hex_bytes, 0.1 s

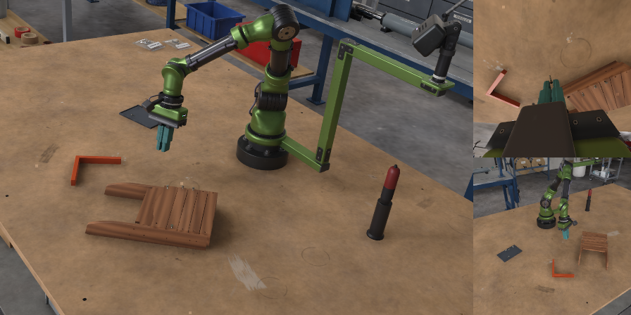R -114 822 1417, -8 99 -14, 89 1 -46, 6. Camera 1696, 6 51 86, 99 -11 0

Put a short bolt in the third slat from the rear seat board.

7818B88147DE7E7714FF8
